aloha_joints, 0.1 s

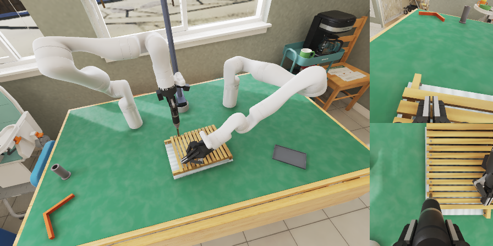R joints -11 43 -100 109 -136 -80 -5, 286 -71 256, 1 6 -100, 100 8 1, 36. L joints -20 78 -62 114 2 -5 76, 461 -64 69, 7 -86 -50, -98 -16 14, 3. Camera 908 -95 795, -69 8 -72, 21 97 -10
[-0.346, 1.368, -1.081, 1.983, 0.034, -0.085, 1.319, 0.03, -0.193, 0.756, -1.749, 1.894, -2.376, -1.398, -0.084, 0.42]

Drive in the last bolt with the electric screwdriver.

[-0.343, 1.369, -1.076, 1.981, 0.033, -0.084, 1.318, 0.08, -0.202, 0.746, -1.764, 1.880, -2.391, -1.414, -0.075, 0.31]
